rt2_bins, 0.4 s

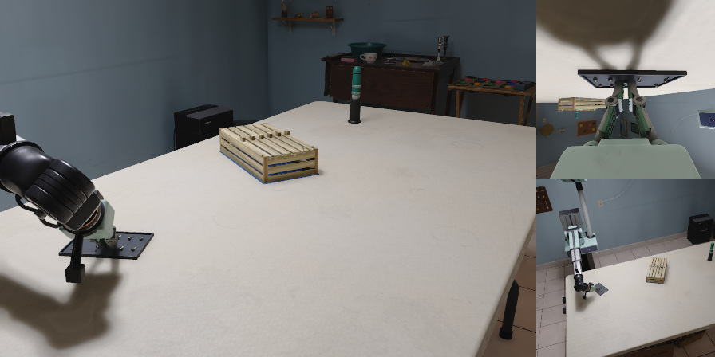R 691 121 26, -41 58 -70, -82 -58 0, 6. Base. Camera 1403 -390 449, -53 77 -35, 82 57 -1

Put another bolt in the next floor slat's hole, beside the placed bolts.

0 129 143 149 115 120 99 255 128 128 128
